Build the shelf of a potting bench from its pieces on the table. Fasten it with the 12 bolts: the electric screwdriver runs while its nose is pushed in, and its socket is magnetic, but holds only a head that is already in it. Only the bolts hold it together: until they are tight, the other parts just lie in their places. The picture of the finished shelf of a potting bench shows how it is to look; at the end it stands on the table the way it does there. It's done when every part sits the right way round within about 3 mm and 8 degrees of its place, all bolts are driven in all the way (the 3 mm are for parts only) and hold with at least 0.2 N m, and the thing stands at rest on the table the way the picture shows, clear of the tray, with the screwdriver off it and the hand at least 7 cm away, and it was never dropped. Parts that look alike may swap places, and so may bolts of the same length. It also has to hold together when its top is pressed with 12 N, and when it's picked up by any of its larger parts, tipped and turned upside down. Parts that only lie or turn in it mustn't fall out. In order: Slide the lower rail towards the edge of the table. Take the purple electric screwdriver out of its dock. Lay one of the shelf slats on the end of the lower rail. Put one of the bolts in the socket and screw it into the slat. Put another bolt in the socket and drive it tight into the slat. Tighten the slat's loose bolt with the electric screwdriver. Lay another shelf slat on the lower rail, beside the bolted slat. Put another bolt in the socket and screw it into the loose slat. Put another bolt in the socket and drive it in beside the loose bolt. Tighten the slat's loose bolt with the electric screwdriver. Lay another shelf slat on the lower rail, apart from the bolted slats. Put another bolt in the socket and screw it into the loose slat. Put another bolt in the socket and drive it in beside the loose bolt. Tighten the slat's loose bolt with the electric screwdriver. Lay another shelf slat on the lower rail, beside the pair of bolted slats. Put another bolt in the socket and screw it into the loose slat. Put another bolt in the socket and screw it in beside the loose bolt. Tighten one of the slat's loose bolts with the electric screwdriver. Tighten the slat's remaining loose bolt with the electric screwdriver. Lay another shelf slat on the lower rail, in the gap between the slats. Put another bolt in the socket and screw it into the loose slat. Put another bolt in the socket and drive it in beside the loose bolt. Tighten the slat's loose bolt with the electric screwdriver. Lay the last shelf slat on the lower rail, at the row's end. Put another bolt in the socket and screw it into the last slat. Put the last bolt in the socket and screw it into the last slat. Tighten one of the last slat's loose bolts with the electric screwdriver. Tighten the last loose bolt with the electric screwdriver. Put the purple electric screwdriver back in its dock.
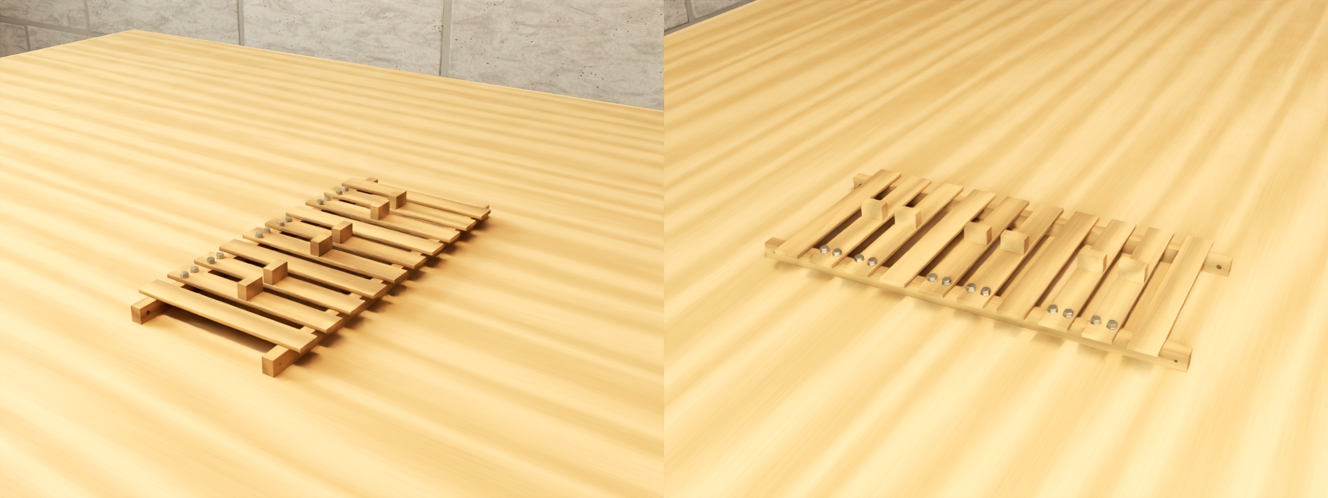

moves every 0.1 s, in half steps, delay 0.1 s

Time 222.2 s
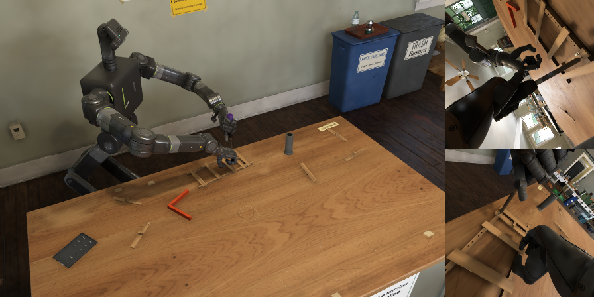C537 R489796617500600500582500557003t518534607i518561608m507543574r490540566l479539560e407719566 L507764645588527461542495591000t564403579i521463584m505470571r489472566l471455575e441751755

hold
hold
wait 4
L498498501
L496500500
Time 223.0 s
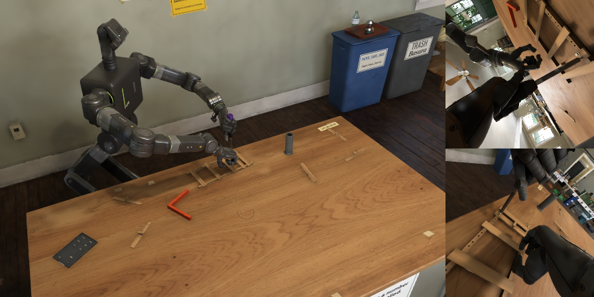C537 R489796617500600500582500557003t518534607i518561608m507543574r490540566l479539560e407719566 L507764645588527461542495591000t564403579i521463584m505470571r490472566l471455575e441751755

L497502499
L497504499
L500504500
hold
